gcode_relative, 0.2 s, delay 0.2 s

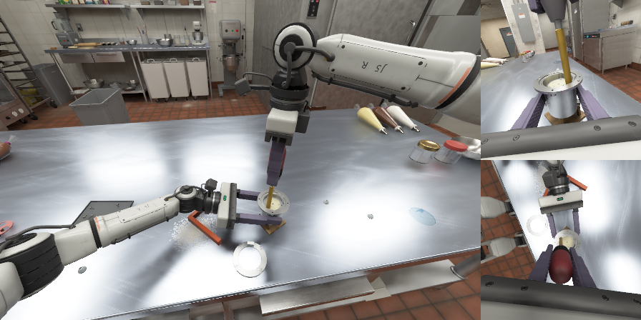R 483 -81 210, -3 3 -100, 95 -31 -4, 36. L 497 -102 57, 0 -98 -18, -100 0 -1, 66. Base. Head 0 37. Camera 156 0 502, 79 0 -61, 0 -100 0

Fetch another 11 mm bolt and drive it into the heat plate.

T1 G91 G1 X0.0 Y0.2 Z-0.5 A0.0 B0.0 C0.0 S25.7
T2 G91 G1 X0.0 Y0.0 Z0.0 A0.0 B0.0 C0.0 S55.4
